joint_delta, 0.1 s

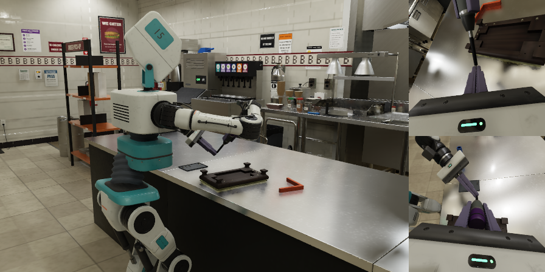R joints 78 48 -73 96 -65 67 -35, 490 -73 208, 0 71 -71, 98 -16 -15, 33. L joints 76 47 -97 125 -149 48 26, 484 35 111, 57 -50 -65, -82 -40 -41, 1. Torso joints 321. Base. Camera -669 -1424 588, 58 79 -20, 80 -60 0

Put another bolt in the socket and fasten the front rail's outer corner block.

R481500514502489498381467 L490502499495490490503499 T505 B500500500
